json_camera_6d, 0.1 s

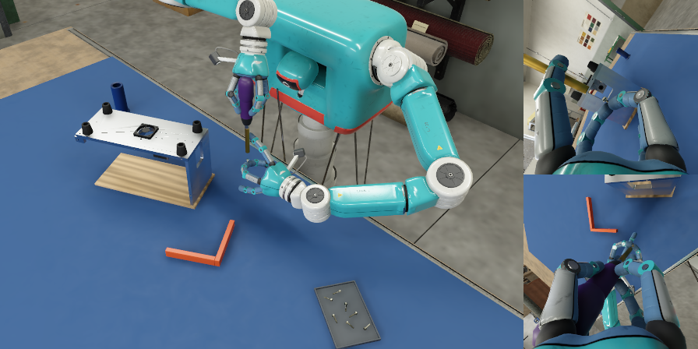R -33 -147 1112, -11 96 27, 85 -6 53, 24, tips 0 -21 121, 17 0 118, 0 16 119, -21 0 120. L -38 -28 1211, -76 -44 48, 63 -32 71, 0, tips 0 5 111, 76 0 122, 0 -5 111, -75 0 122. Base. Camera 910, 1 -75 -66
{"right": {"position": [-0.033, -0.147, 1.112], "rotation": [-0.518, -0.287, 0.806, 0.849, -0.057, 0.526], "gripper": 0.024, "thumb": [0.000, -0.021, 0.121], "index": [0.017, 0.000, 0.118], "middle": [0.000, 0.016, 0.119], "ring": [-0.021, 0.000, 0.120]}, "left": {"position": [-0.038, -0.028, 1.211], "rotation": [0.158, -0.839, -0.521, 0.629, -0.321, 0.708], "gripper": 0.000, "thumb": [0.000, 0.005, 0.111], "index": [0.076, 0.000, 0.122], "middle": [0.000, -0.005, 0.111], "ring": [-0.075, 0.000, 0.122]}, "base": [0.000, 0.000, 0.000]}

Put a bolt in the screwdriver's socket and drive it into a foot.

{"right": {"position": [-0.033, -0.147, 1.113], "rotation": [-0.518, -0.287, 0.806, 0.849, -0.056, 0.526], "gripper": 0.010, "thumb": [-0.001, 0.002, 0.106], "index": [0.002, -0.011, 0.109], "middle": [-0.011, 0.001, 0.111], "ring": [0.013, -0.008, 0.094]}, "left": {"position": [-0.038, -0.028, 1.211], "rotation": [0.158, -0.839, -0.521, 0.629, -0.321, 0.708], "gripper": 0.000, "thumb": [0.000, 0.001, 0.108], "index": [0.076, 0.000, 0.121], "middle": [0.000, 0.006, 0.102], "ring": [-0.075, 0.000, 0.122]}, "base": [0.000, 0.000, 0.000]}
